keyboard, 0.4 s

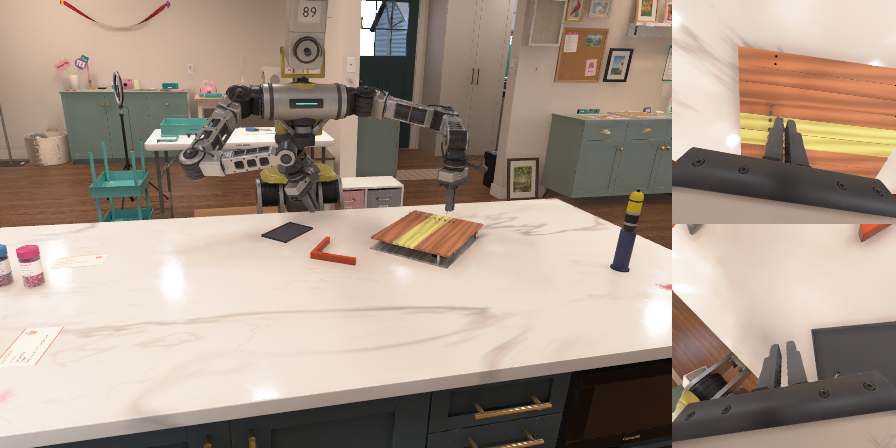R -66 491 1516, 38 89 26, -44 42 -80, 9. L 365 459 1448, 0 100 0, -63 0 -78, 5. Base. Camera 559, 1 34 94, 100 -2 0

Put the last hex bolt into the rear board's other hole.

R> a68 f12 w7 k6 e24 j20 L> d69 f18 s17 q5 x5
